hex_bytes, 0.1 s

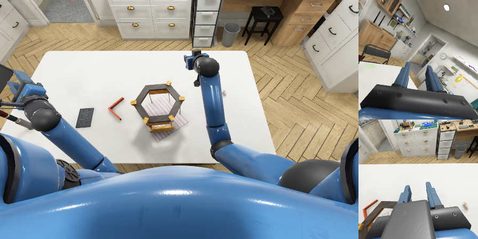R 55 505 583, -23 50 84, 97 0 26, 40. L -588 407 360, -70 -8 70, 64 -50 58, 40. Base. Head 0 64. Camera 900, 0 90 44, 100 0 0

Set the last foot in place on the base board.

80080080080080080092280080080080080080092180491B800800800
